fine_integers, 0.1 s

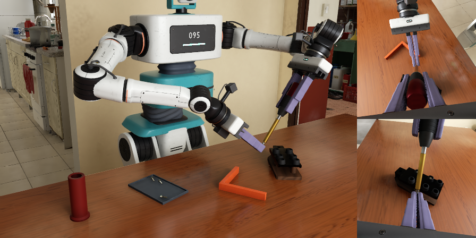R 491 -11 85, 20 74 -64, 97 -26 0, 3. L 513 71 201, -13 -51 -85, -97 26 0, 32. Base. Camera 1189 -802 480, -78 55 -29, 58 82 0
49135,-1087,8454,-19481,-14923,-9160,270,51251,7065,20097,16236,-21117,4642,3188,0,0,0

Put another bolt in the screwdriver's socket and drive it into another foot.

49118,-1089,8458,-19479,-14944,-9182,19,51194,6985,20096,16231,-21116,4649,2202,0,0,2
